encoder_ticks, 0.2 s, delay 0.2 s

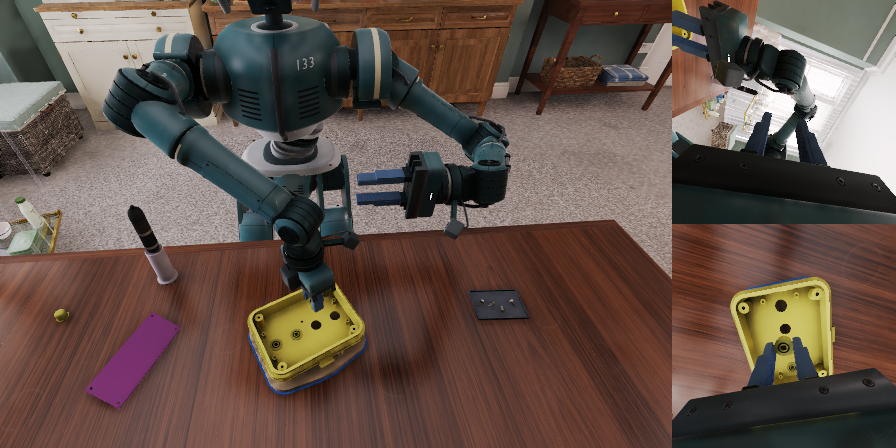R joints 106 -4 -127 73 -58 58 -56, 485 51 878, 0 6 -100, 88 47 3, 25. L joints 37 56 -28 104 146 -63 27, 430 148 1098, -1 -100 -1, 11 -1 99, 35. Torso joints 374. Base. Camera 897 65 1462, -73 6 -68, 8 100 0
3255,2004,601,2875,1393,2707,1409,25,2464,2687,1725,3236,3713,1335,2354,35,374,0,0,2048

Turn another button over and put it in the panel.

3163,1975,615,2806,1307,2738,1420,19,2454,2685,1726,3234,3713,1335,2343,35,380,0,0,2048
